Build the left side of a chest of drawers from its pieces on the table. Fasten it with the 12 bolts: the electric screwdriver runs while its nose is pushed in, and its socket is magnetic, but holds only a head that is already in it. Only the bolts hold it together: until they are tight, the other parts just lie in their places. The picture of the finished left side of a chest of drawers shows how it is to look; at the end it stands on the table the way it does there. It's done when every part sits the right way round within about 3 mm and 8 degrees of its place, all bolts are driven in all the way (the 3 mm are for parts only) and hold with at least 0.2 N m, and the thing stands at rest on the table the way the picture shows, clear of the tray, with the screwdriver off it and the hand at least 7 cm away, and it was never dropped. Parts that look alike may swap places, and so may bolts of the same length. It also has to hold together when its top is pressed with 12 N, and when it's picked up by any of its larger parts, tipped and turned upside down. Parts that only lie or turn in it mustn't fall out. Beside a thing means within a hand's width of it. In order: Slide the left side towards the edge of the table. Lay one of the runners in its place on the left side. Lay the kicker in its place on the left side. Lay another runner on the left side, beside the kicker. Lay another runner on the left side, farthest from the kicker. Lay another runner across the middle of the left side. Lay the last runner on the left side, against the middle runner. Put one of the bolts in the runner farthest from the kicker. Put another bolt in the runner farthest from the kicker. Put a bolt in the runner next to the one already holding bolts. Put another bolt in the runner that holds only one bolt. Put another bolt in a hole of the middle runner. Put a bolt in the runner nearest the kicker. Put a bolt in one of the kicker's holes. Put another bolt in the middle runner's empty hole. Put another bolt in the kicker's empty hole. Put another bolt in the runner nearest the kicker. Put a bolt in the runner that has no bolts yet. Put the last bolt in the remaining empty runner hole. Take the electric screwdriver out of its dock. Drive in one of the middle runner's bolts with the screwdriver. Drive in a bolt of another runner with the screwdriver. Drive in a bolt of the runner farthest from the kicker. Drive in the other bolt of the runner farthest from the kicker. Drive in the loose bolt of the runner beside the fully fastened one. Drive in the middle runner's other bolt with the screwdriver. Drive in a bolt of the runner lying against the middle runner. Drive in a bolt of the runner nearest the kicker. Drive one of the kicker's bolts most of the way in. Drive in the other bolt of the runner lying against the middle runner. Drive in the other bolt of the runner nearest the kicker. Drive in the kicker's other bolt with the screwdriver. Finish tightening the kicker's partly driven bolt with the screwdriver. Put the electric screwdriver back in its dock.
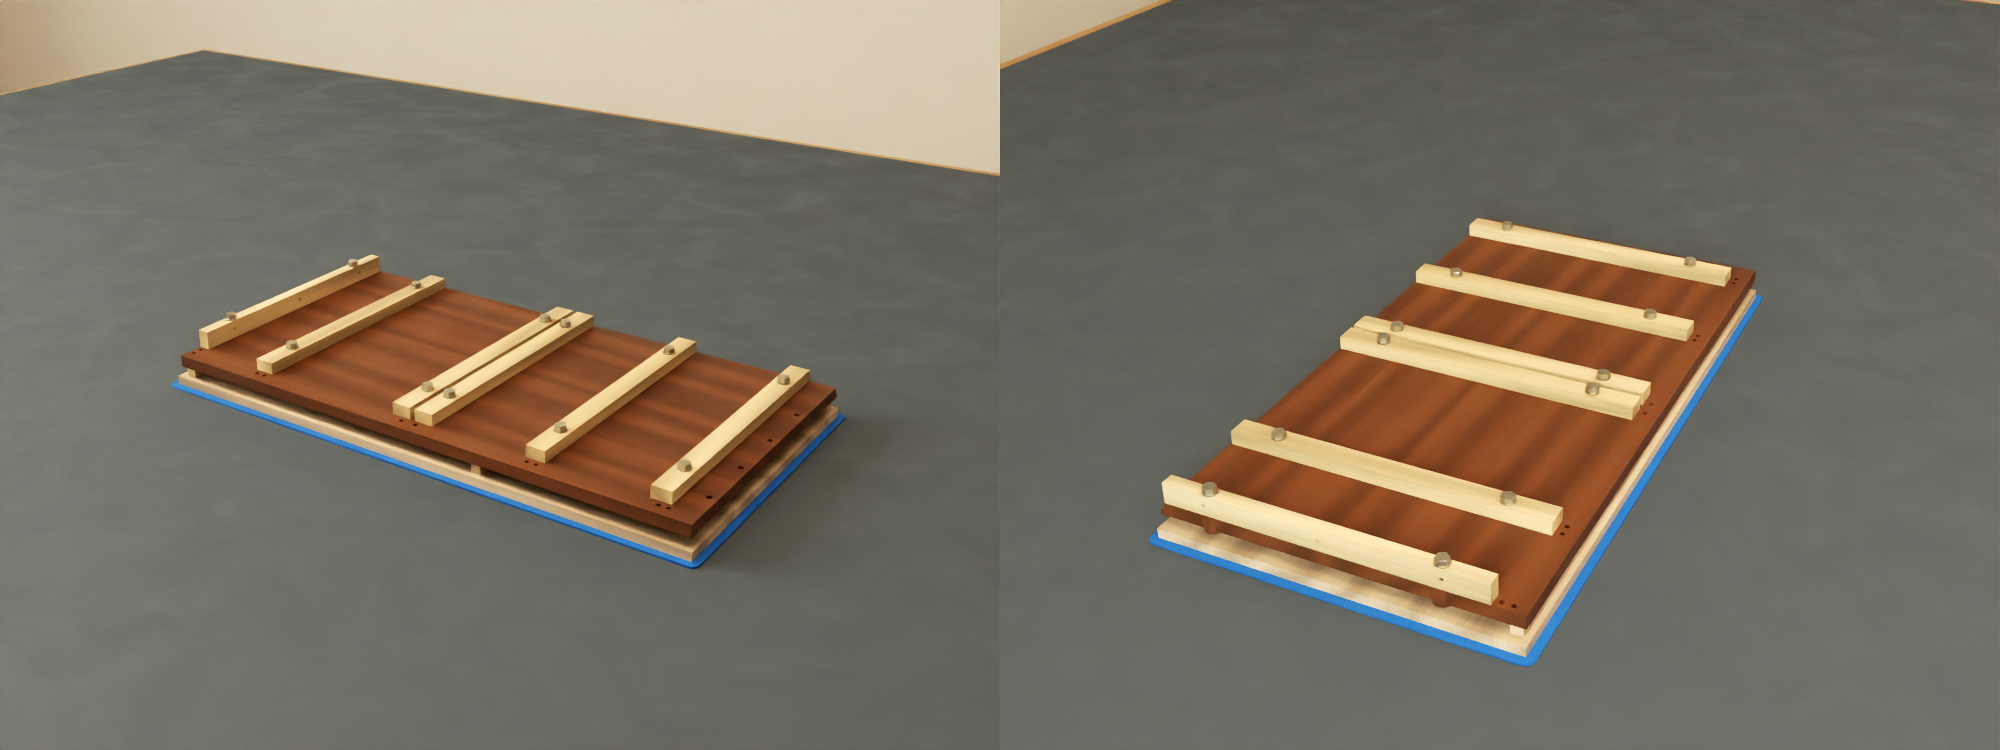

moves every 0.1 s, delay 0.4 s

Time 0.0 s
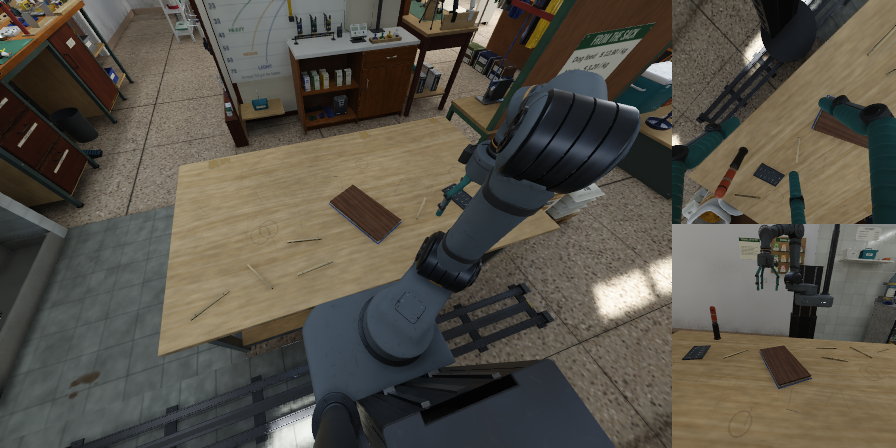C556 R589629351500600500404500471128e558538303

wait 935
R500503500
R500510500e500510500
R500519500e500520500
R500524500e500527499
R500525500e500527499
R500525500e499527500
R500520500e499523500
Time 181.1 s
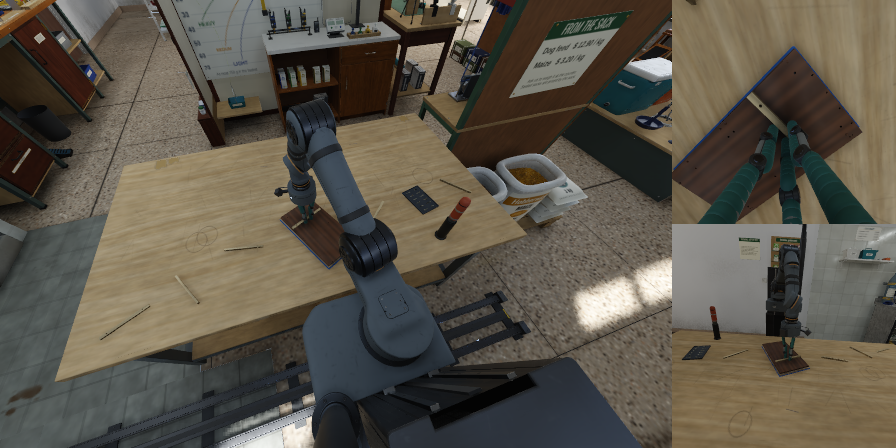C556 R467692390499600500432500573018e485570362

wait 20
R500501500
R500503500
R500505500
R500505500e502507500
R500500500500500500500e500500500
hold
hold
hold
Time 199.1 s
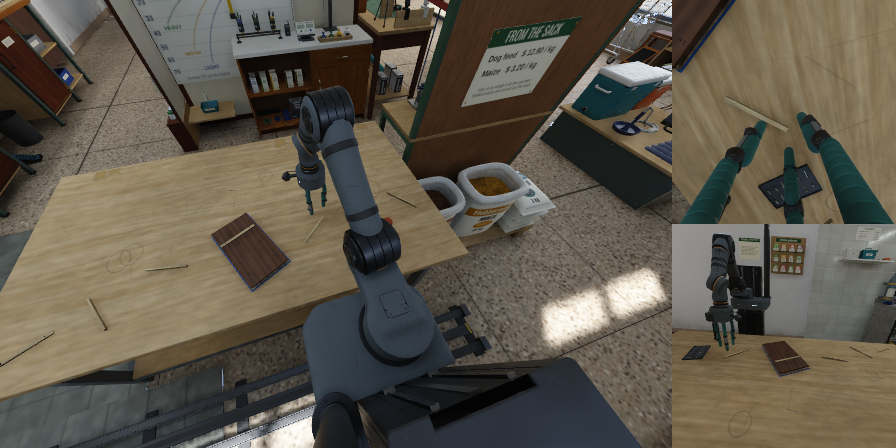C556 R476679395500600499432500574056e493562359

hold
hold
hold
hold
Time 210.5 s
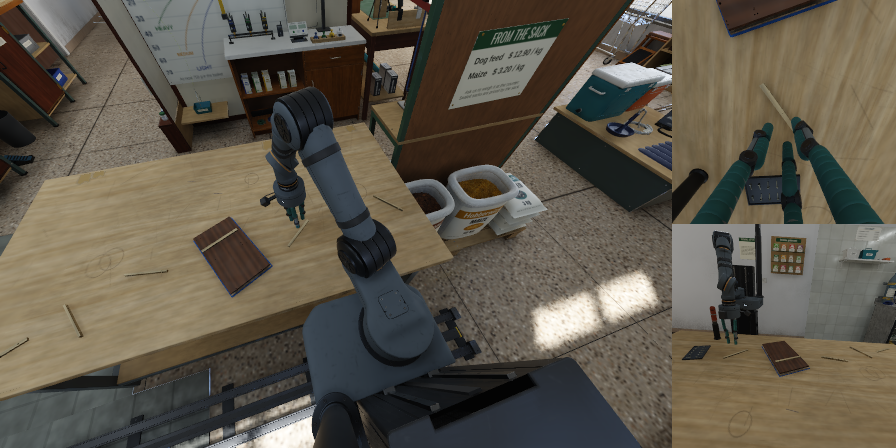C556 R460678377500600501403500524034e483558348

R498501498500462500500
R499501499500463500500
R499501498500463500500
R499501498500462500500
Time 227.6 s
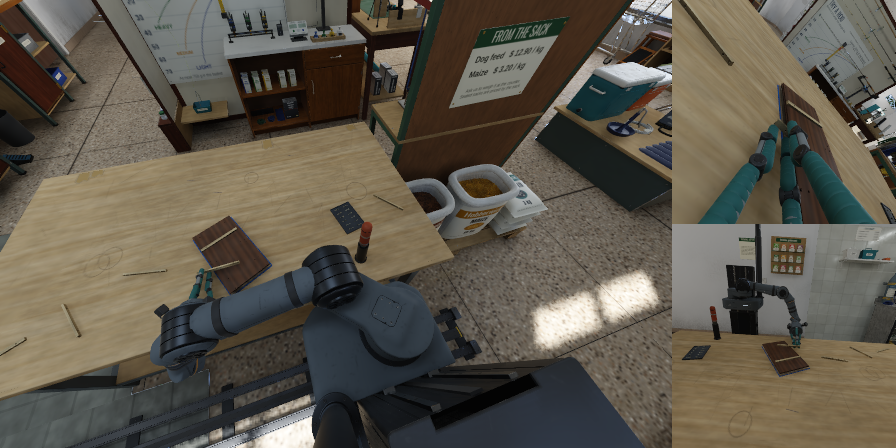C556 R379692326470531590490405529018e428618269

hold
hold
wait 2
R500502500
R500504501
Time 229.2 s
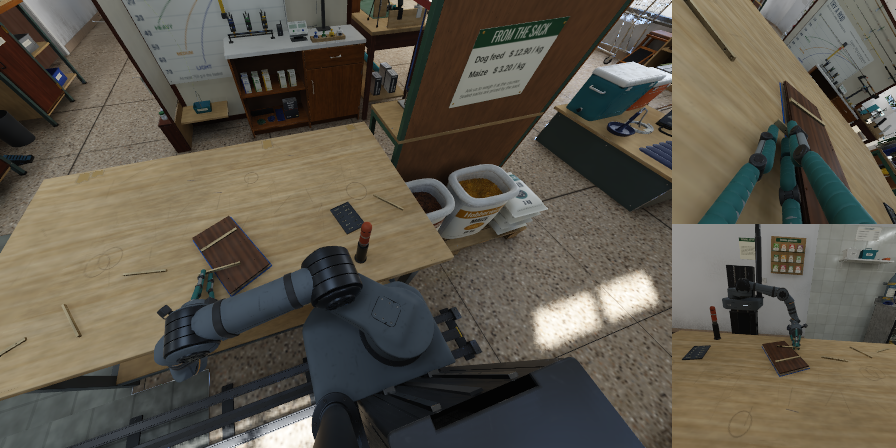C556 R379694326470531590490405529018e428619269

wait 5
R500501500
R501502500
hold
R500502500500500500514
R500502501500500500509
hold
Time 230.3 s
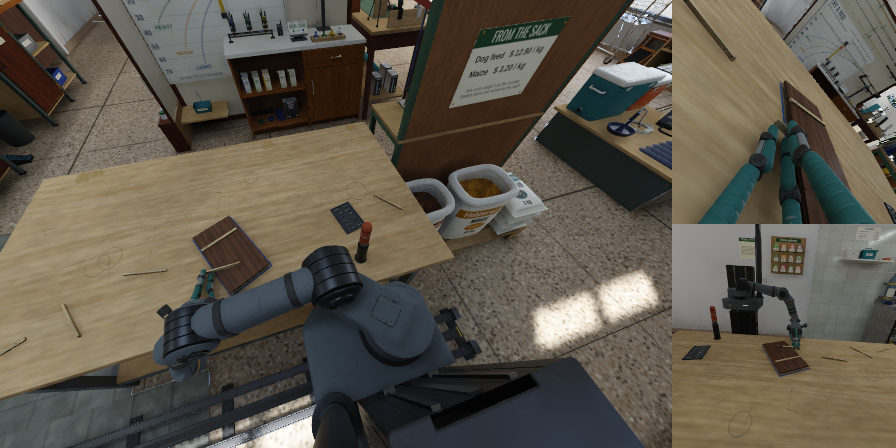C556 R379694326471531590490405529018e428620269

hold
hold
hold
hold
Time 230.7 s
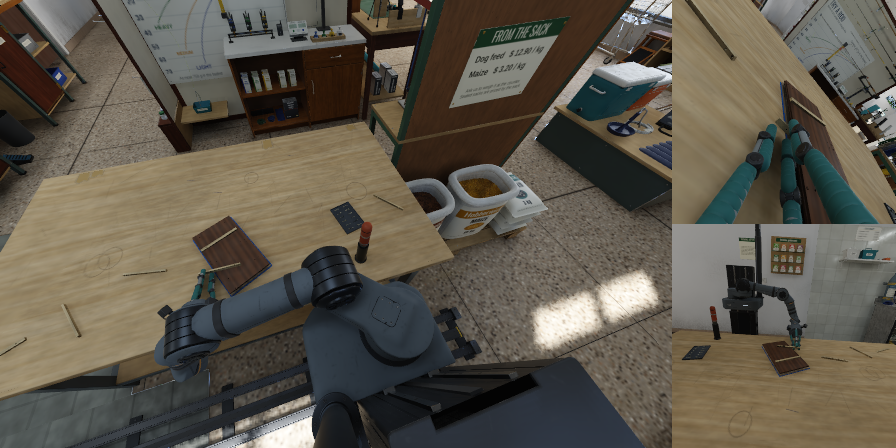C556 R379694326470531590490405529026e428620269

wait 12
R501500500
R501500498
R502499495
R502498492
R502496492
R501492493
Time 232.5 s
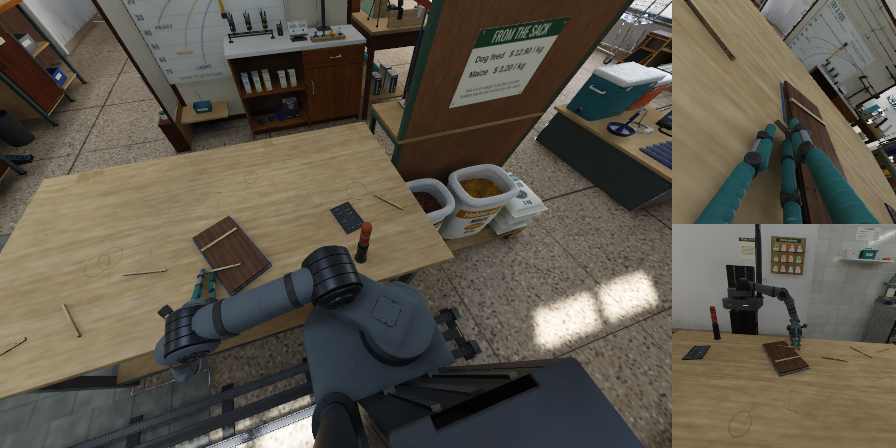C556 R380694326470531590490405529027e428620269

R501488494
R501485495
R501483498499500500500
R501484501496501502500
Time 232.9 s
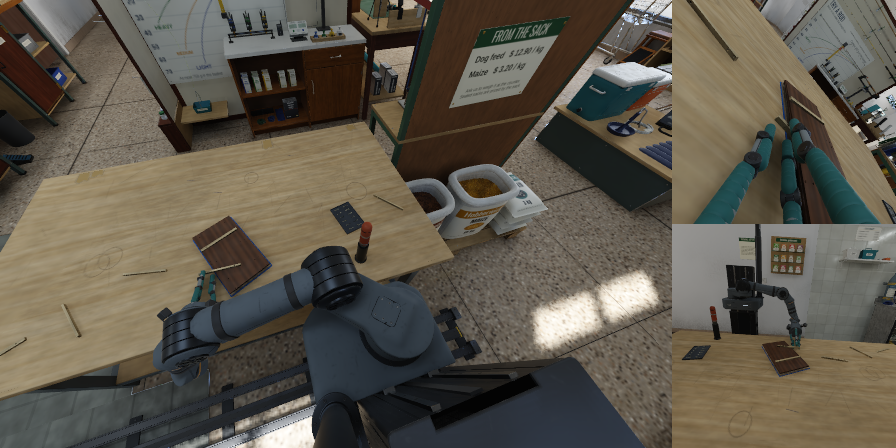C556 R381692323470531590490405529027e428618266

R502487503491503504507
R502491504483507508500
R503494504475510512500
R503496505470515515500
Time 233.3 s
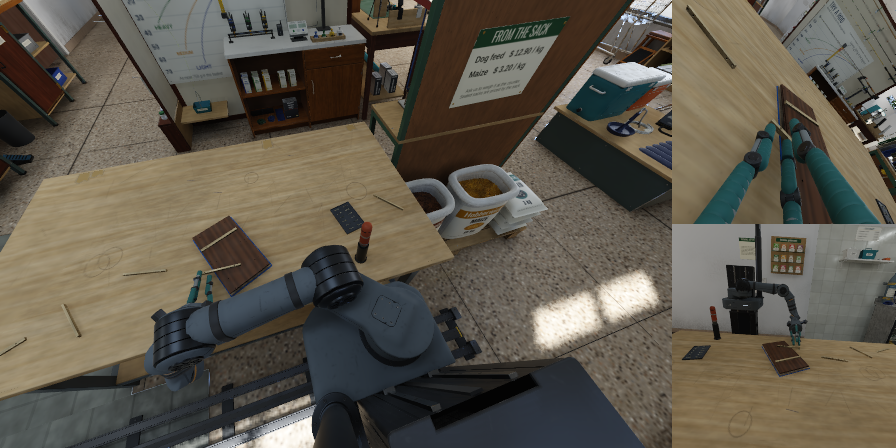C556 R381687322470532590490405531027e429610266

R504496505468519516500
R503496504468522516500
R503496503469524516500
R503496504471527515500
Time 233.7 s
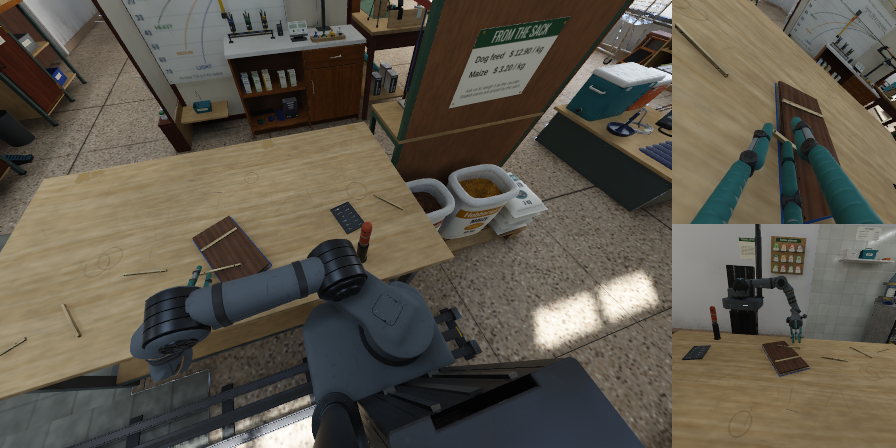C556 R382683323474552581508417556034e433593276

R503496504474530513500
R502496504476532512500
R502496503477533511500e506493529
R503496504479535510500
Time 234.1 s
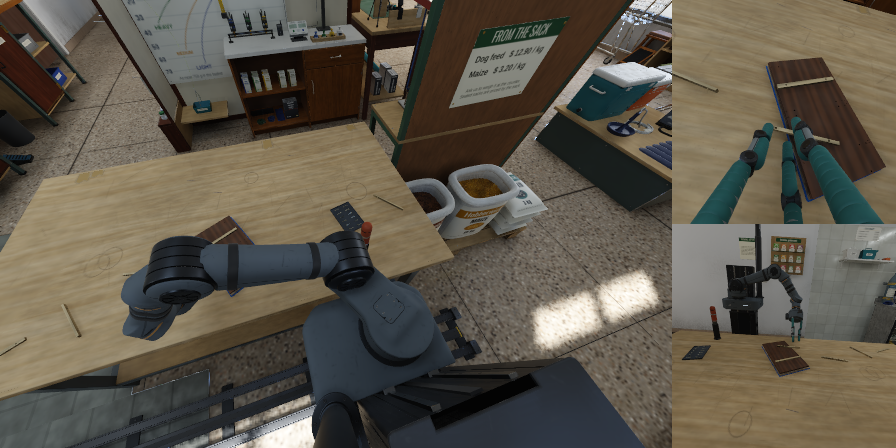C556 R384681325482581556552460575034e439580291

R503497504481537508500
R502497503483538507500
R501497502485538506500
R503496504487538505500
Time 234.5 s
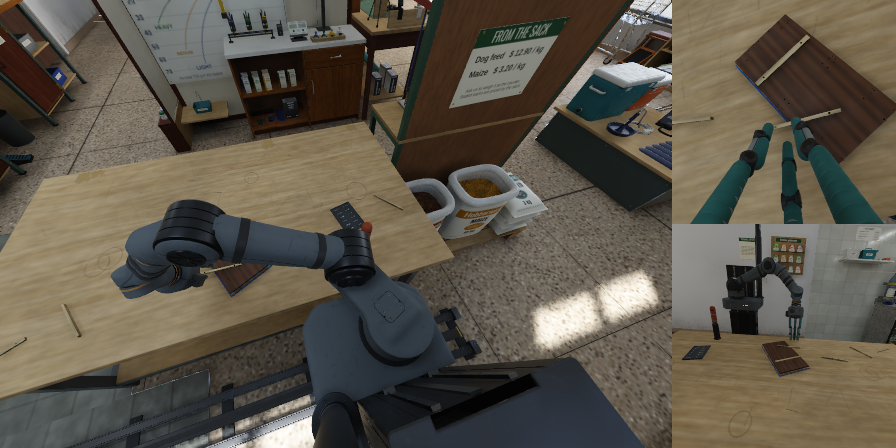C556 R385679326489593534587493548034e441577303

R503496504488539503500
R503496504490540502500
R502497504491540502500
R502497505493540501500
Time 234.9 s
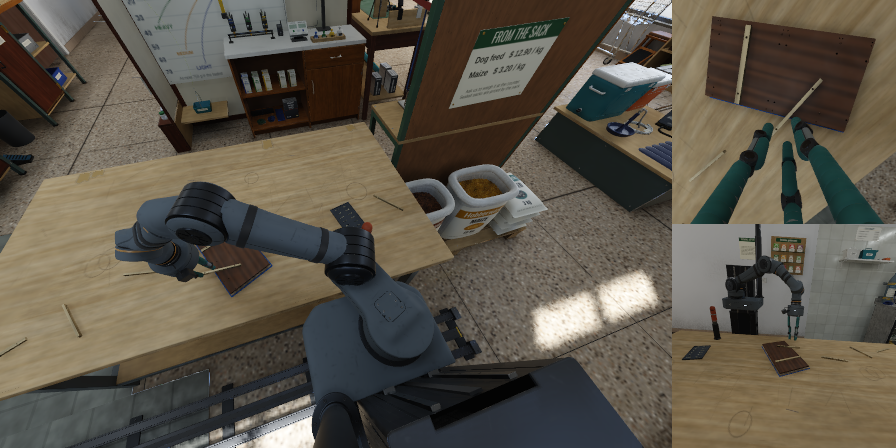C556 R386678328494598517599507492034e442577311

R503497505494540500500
R502498504495538500500
R502499504497533500500
R502502504498525500500
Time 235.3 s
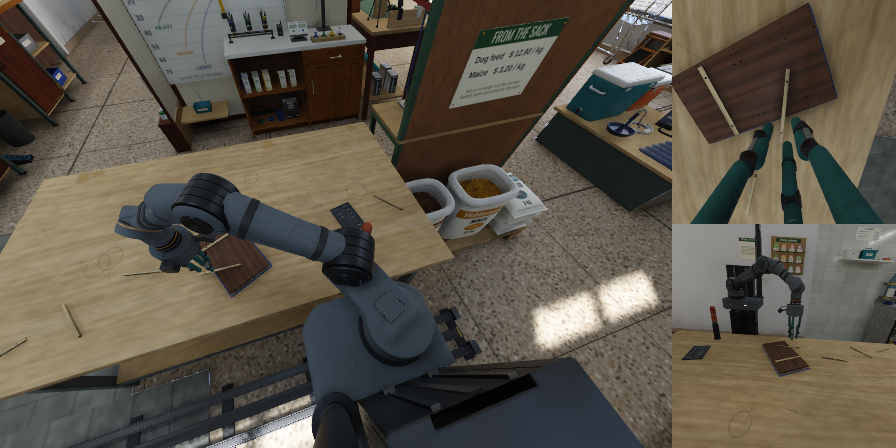C556 R387676330498600505577505436034e441578316

R502505504499516500500
R501504503500508500500
hold
hold
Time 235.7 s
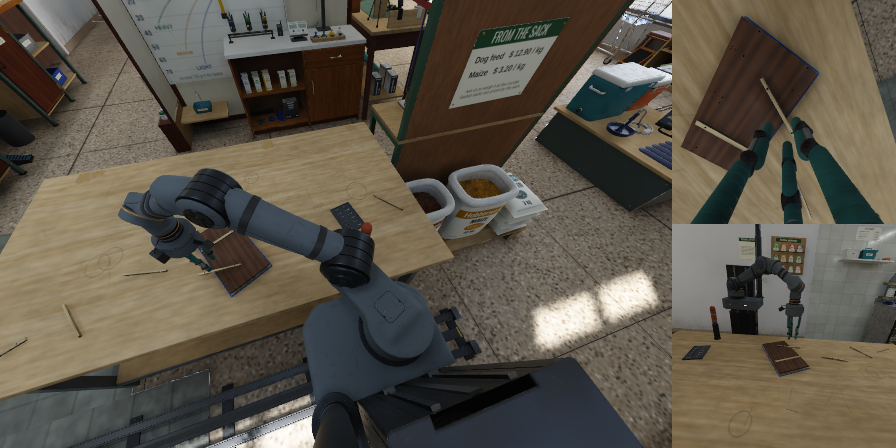C556 R388676331500600500538500407034e441579319

hold
hold
hold
hold
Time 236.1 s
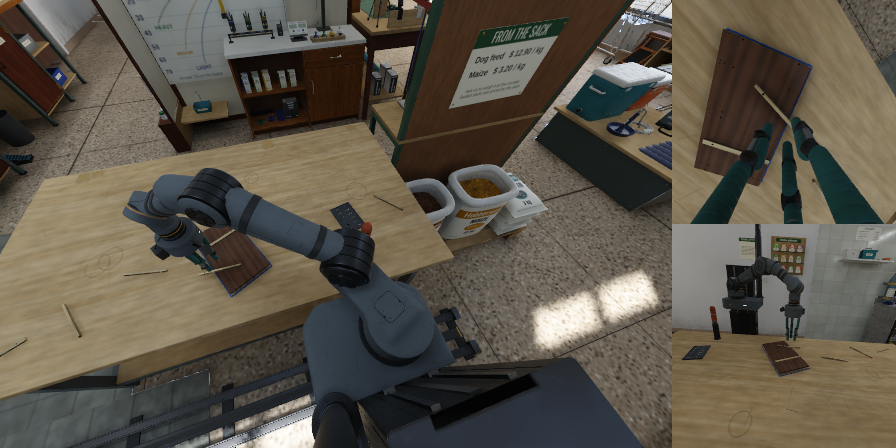C556 R388677332500600500531500405034e441579319

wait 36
R501503501
R503510502500502500500
R505518503500503500500
R507526504500504500500
R506527504500503500500
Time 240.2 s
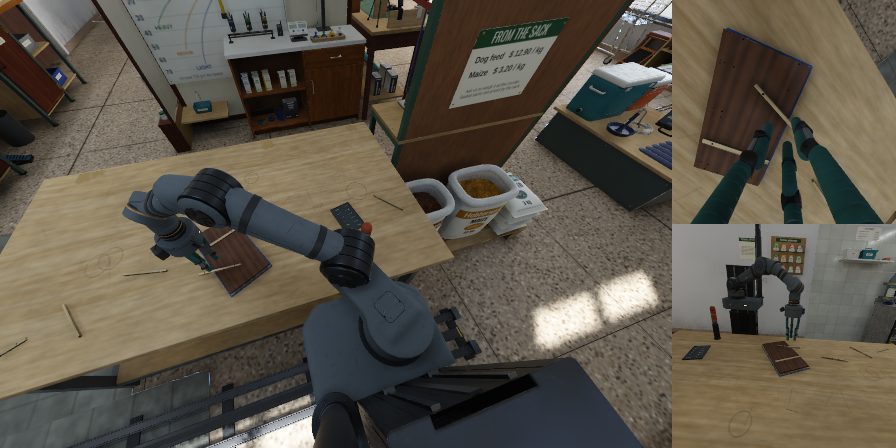C556 R388677332500600500531500405034e441579319

R504523502
R501515500
R500506499
hold
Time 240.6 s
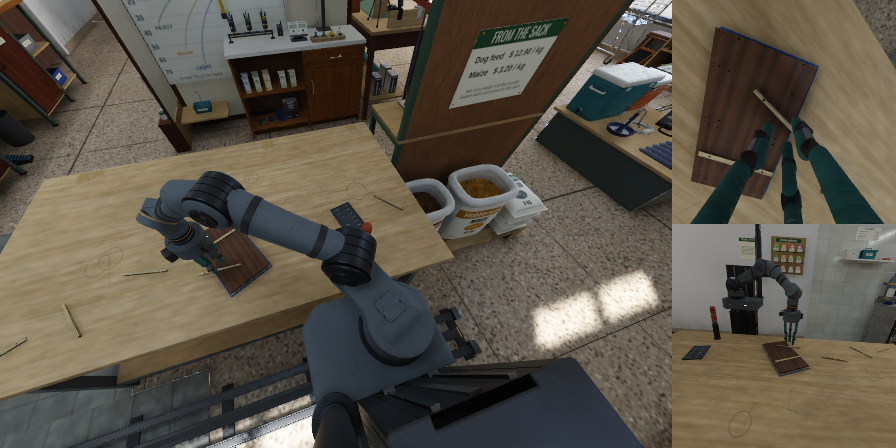C556 R391687334500600500527500404034e440584321

hold
hold
hold
hold
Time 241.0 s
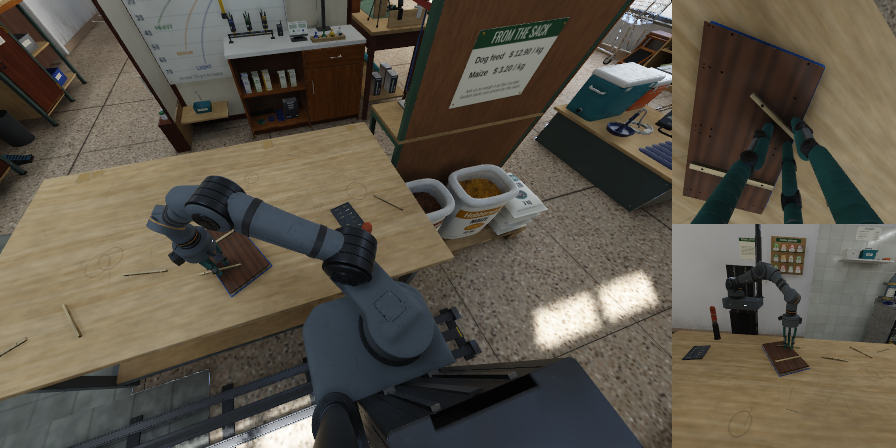C556 R391691333500600500527500404034e440586321

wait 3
R500502500
R500503500
R500504500
R500504500
R500504500
R500500500
hold
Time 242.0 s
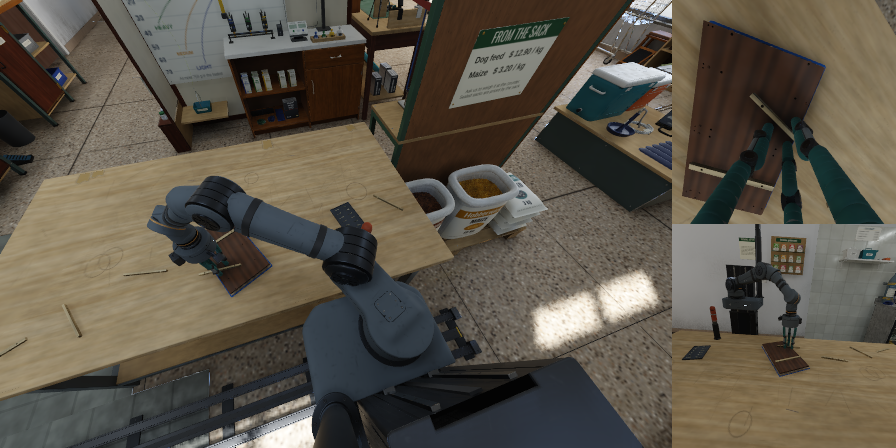C556 R391692333500600500527500404034e439586321

hold
hold
hold
hold
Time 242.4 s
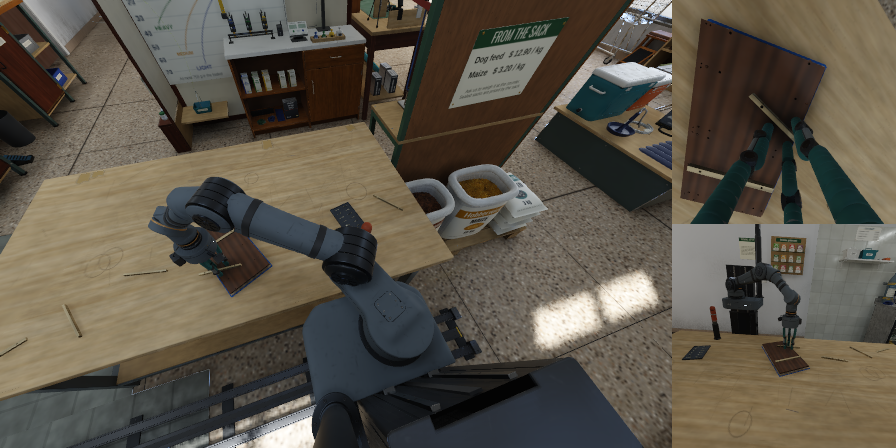C556 R391692333500600500527500404034e439587321

hold
hold
hold
hold
hold
R500500500500500500475
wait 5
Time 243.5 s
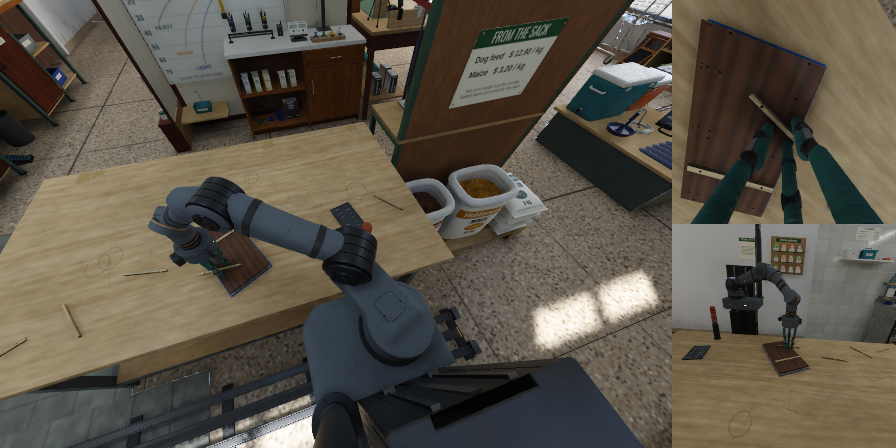C556 R391692333500600500527500404022e439587321

hold
hold
hold
hold
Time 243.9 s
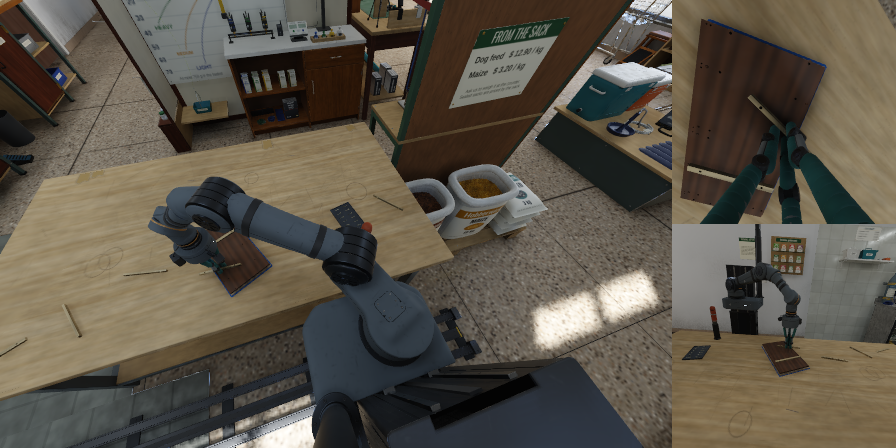C556 R391692333500600500527500404012e439587321

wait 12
R501497500
R502489499
R505483498500506500500
R510482497500518500500
R514486496499530500500
R514491495499537499500
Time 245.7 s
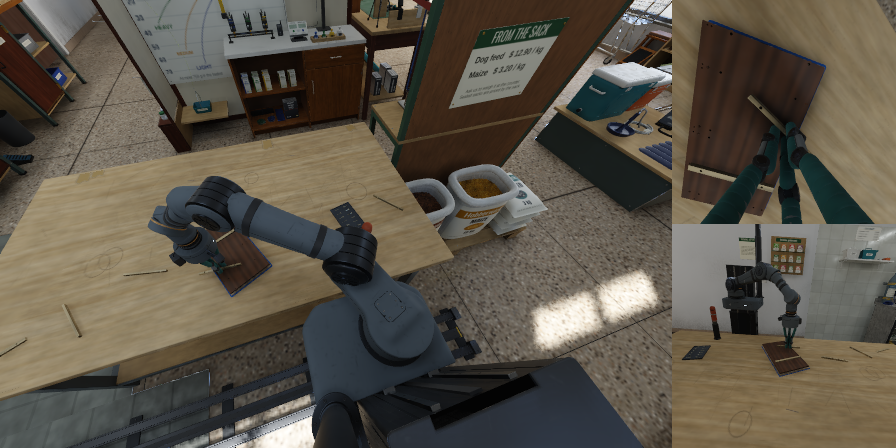C556 R391690333500600500527500404012e440585321

R514494495499540499500
R514497494500540499500
R513497495500540500500
R513497495500540500500
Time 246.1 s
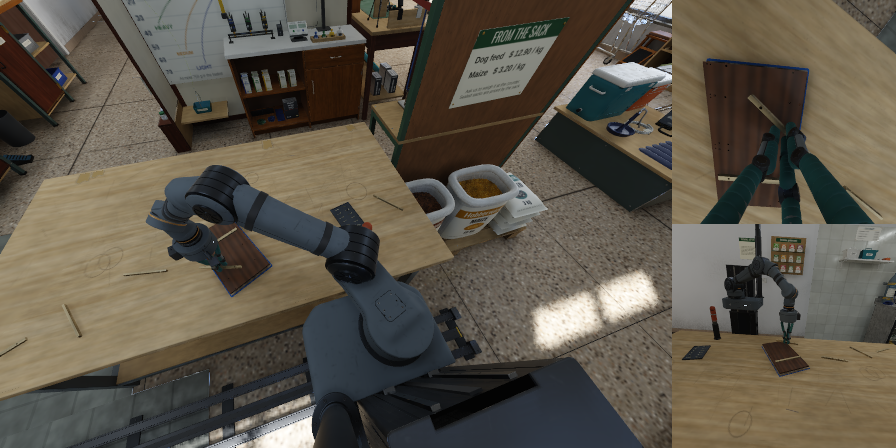C556 R397684331500600500480500402012e444578321

R512497495499540500500
R512499495499541499500
R513499496500541499500
R513499496500540500500
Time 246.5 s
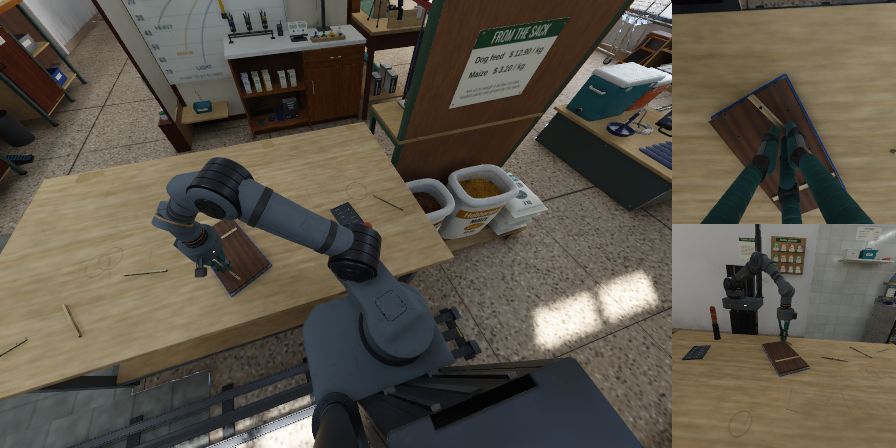C556 R403683329500600500428500430012e448573320

R514499495500540500500
R514500495500541499500
R513500494500541499500
R513501494500541499500
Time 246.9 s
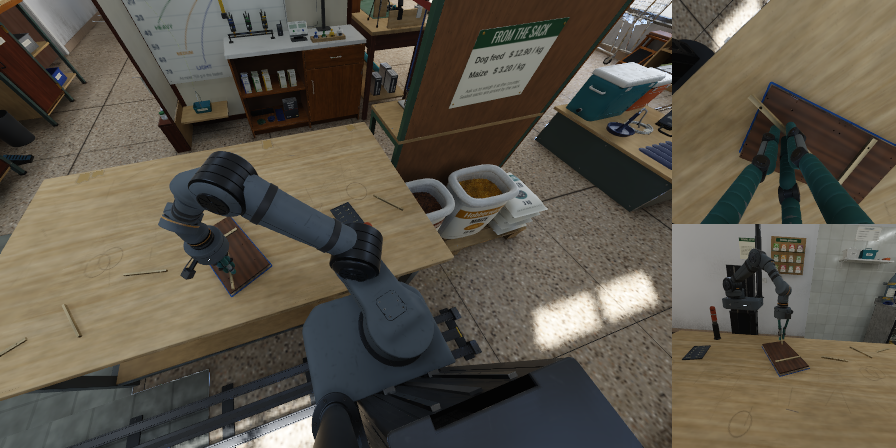C556 R408682328500600500403499476012e451569319

R514502495500540500500
R515505495500537500500
R513508495500530500500
R509513496500517500500
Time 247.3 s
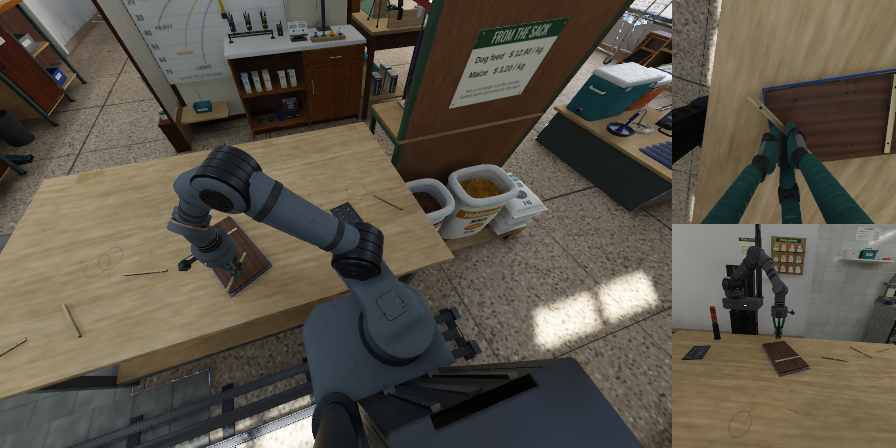C556 R413682325500600500407500536012e454566318

R505515497500507499500
R502509499
hold
R500500500500500501500
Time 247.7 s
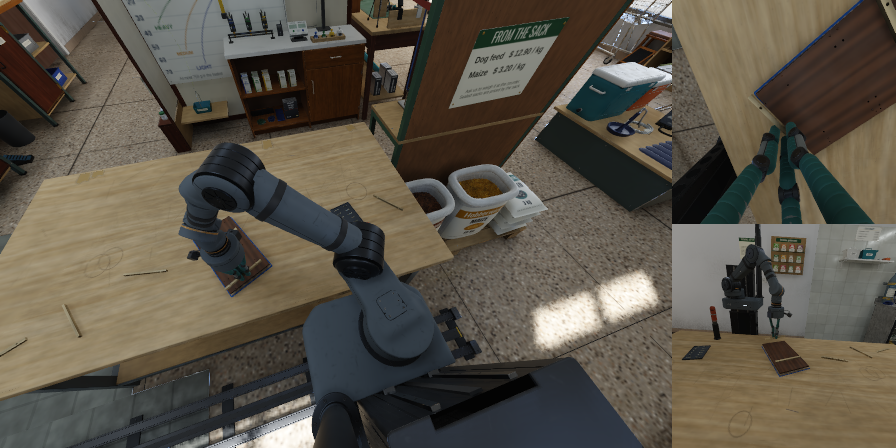C556 R418686323500600500430500571012e455566318

hold
R500500500
hold
hold
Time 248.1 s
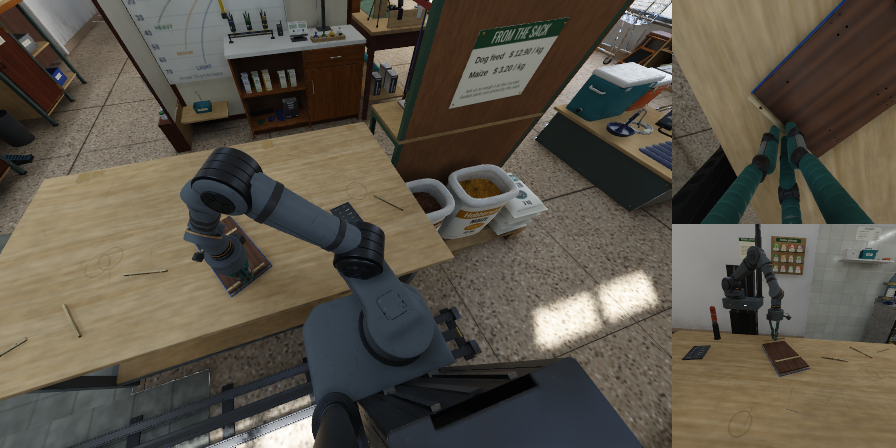C556 R419688323500600500431500573012e454567318

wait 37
R500502500
R500505500
R499506500
R499505500
R500505500
